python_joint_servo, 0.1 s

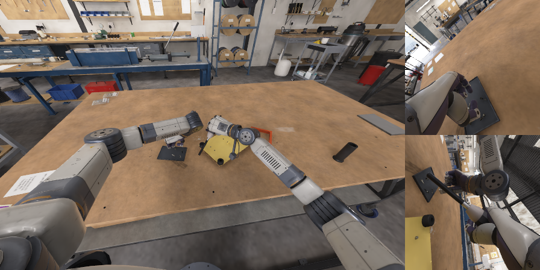R joints 52 17 -55 80 79 -25 -75, 679 88 145, 73 39 -56, -13 89 44, 0, tips 35 64 103, 20 38 67, 6 37 68, -9 33 64, -22 31 61. L joints 71 29 -84 77 47 -113 140, 605 269 43, 5 6 -100, 9 -99 -5, 9, tips 17 -30 107, 18 -64 108, 6 -44 74, -10 -41 66, -21 -40 59. Torso joints 626. Base. Head 12 42. Camera 132 17 584, 73 15 -67, 20 -98 0
right.servo_j([0.899, 0.291, -0.954, 1.394, 1.376, -0.439, -1.302])
right.gripper.move(0.000)
right.move_thumb(0.035, 0.064, 0.103)
right.move_index(0.020, 0.038, 0.067)
right.move_middle(0.006, 0.037, 0.068)
right.move_ring(-0.009, 0.033, 0.064)
right.move_little(-0.022, 0.031, 0.061)
left.servo_j([1.245, 0.513, -1.458, 1.352, 0.816, -1.979, 2.435])
left.gripper.move(0.009)
left.move_thumb(0.017, -0.030, 0.107)
left.move_index(0.018, -0.064, 0.108)
left.move_middle(0.006, -0.044, 0.074)
left.move_ring(-0.010, -0.041, 0.066)
left.move_little(-0.021, -0.040, 0.059)
torso.move(0.626)
base.move(0.000, 0.000, 0.000)
head.move(0.206, 0.731)

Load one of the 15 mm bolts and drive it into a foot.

right.servo_j([0.901, 0.292, -0.955, 1.396, 1.372, -0.443, -1.292])
right.move_thumb(0.035, 0.066, 0.102)
right.move_index(0.020, 0.047, 0.057)
right.move_middle(0.005, 0.046, 0.058)
right.move_ring(-0.010, 0.043, 0.052)
right.move_little(-0.022, 0.040, 0.048)
left.servo_j([1.239, 0.515, -1.455, 1.345, 0.811, -1.975, 2.444])
left.move_index(0.017, -0.064, 0.108)
left.move_middle(0.006, -0.043, 0.074)
left.move_ring(-0.010, -0.041, 0.065)
head.move(0.205, 0.731)
